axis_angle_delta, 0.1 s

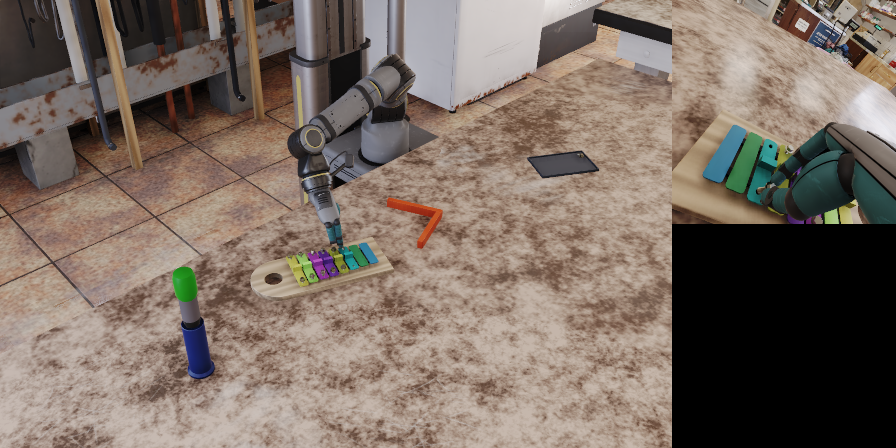R 398 -458 44, 13 18 -98, 81 -58 0, 0, tips 13 29 105, 13 48 105, 5 37 60. Base. Camera 1352 -1253 967, -63 52 -58, 65 76 -3

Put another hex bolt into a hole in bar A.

position: 0.0 0.0 -0.2; rotation: -0.45 0.89 -0.09 0.1; gripper: 0.0; thumb: 0.0 0.1 -0.1; index: 0.0 -0.2 -0.1; middle: 0.0 0.0 0.0
